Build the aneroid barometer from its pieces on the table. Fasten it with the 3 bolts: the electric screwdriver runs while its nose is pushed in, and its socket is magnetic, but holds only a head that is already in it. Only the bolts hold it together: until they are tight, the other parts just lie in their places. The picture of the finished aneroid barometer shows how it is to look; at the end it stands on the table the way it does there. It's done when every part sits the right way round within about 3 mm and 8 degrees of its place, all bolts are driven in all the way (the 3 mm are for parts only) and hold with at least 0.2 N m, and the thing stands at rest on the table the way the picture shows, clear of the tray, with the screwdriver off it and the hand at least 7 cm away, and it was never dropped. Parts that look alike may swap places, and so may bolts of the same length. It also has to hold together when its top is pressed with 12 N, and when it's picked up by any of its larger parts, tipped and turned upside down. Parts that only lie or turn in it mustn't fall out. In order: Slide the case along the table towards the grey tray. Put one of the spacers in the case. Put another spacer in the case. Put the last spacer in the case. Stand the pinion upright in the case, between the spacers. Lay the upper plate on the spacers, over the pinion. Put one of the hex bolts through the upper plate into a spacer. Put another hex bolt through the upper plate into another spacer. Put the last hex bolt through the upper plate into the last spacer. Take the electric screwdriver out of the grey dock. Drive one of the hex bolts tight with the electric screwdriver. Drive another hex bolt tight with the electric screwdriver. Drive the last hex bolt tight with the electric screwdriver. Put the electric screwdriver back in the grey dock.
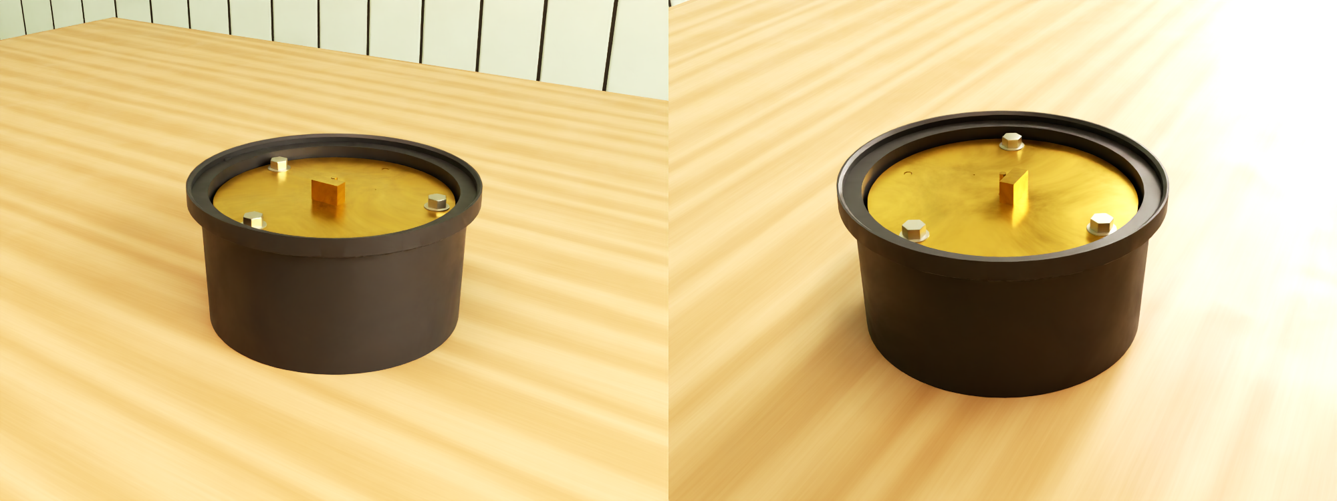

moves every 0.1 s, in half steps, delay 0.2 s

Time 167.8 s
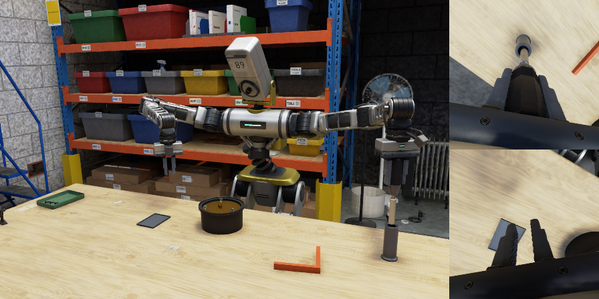C513 R443617631500600500597500522019e414555696 L622594522500600500400500491034e628556592

L426500546
L414502556
L407504560
L403506561
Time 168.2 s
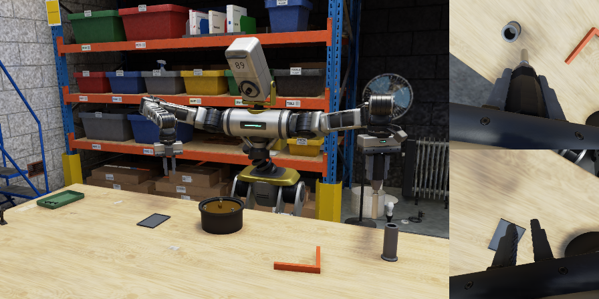C513 R443617631500600500597500522019e414555696 L607594531501600499400501491034e634557596

L403506561e500494500
L407502562
R501500502 L409500561
L407500562
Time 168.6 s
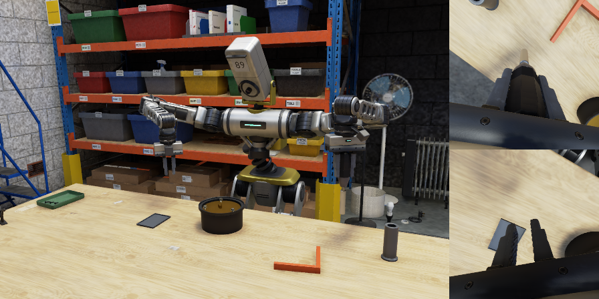C513 R443617630500600500597500522019e413554696 L587595545500600499400500491034e634556597

L405502562e471482485
L405504562
L407502562
L409500559
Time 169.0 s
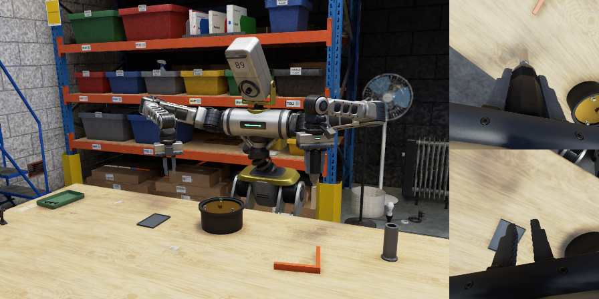C513 R443617631500600500597500522019e414555697 L567596558500600500400500491034e628553594

L412504558
L415508561e446474480
L414508562
L411502560
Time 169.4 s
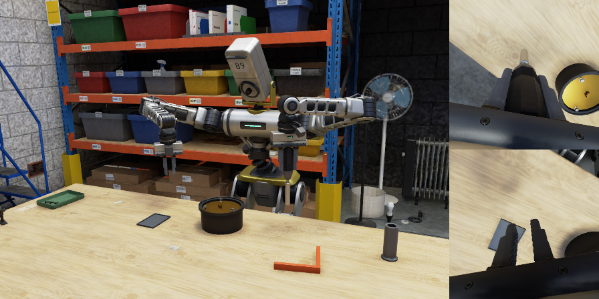C513 R443617631500600500597500522019e414555697 L548597571500600500400500491034e618549589

L409500561
L407500560
L407504560e409476493
L406506558502500501500
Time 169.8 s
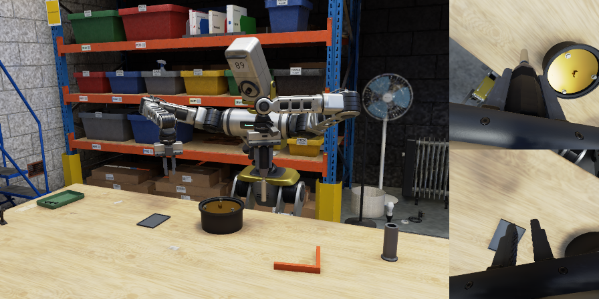C513 R443617631500600500597500522019e414555697 L528598584500600500400500491034e600544585

L410506557
L414504556
L423502551
L435502543
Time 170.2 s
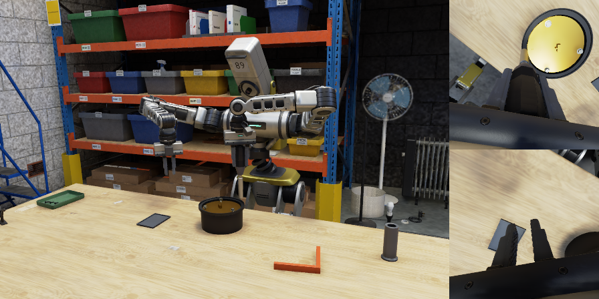C513 R443617631500600500597500522019e414555697 L509600597500600501400500491034e580540585

L457500531
L476498517
L490498507
hold
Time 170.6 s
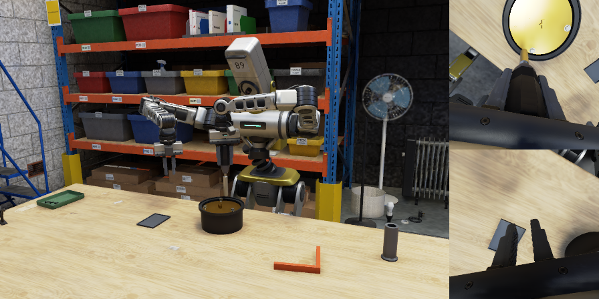C513 R443617631500600500597500522019e414555697 L498600604500600501400500491034e569540588

hold
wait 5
L498500499
L490502493498500499500
L485504490
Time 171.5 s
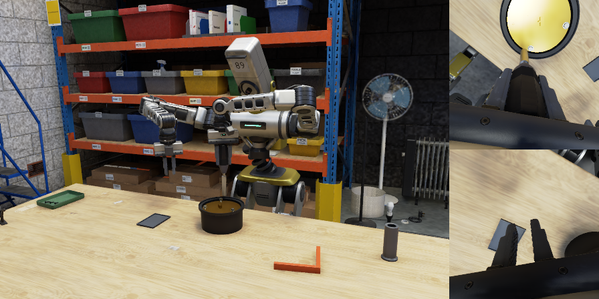C513 R443617631500600500597500522019e414555697 L498600604500600501400500491034e568540588

L483508490
L486508494
L493504496
L498500499498500501500
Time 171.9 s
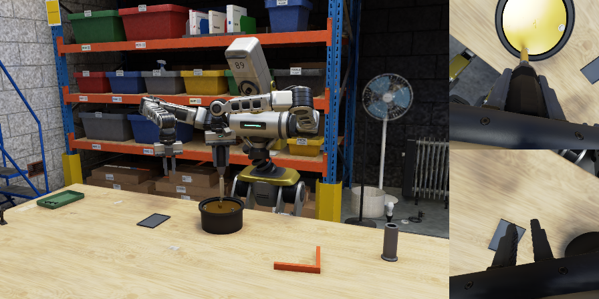C513 R443617631500600500597500522019e414555697 L495602602501600500400501491034e565541588

L500502500
L501504502
L500506500
L500506500
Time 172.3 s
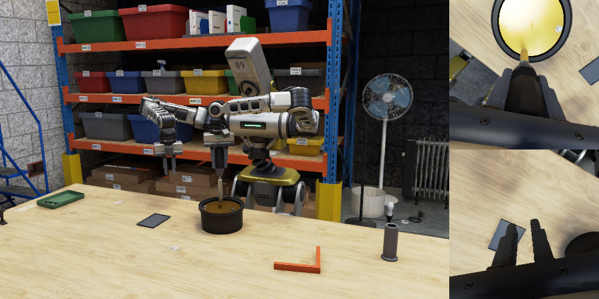C513 R443617631500600500597500522019e414555697 L494603602500600499400500491034e564541588

L500508500
L500508500
hold
hold
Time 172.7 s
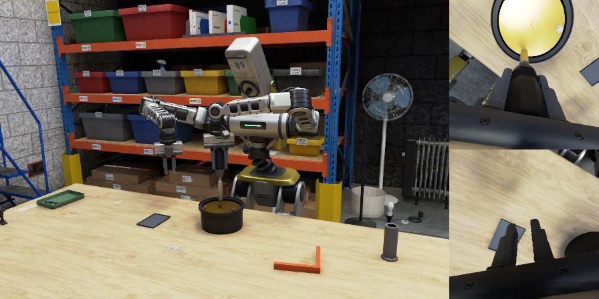C513 R443617631500600500597500522019e414555697 L494604602501600500400501491034e564542588

hold
hold
hold
L499508498
L499510498
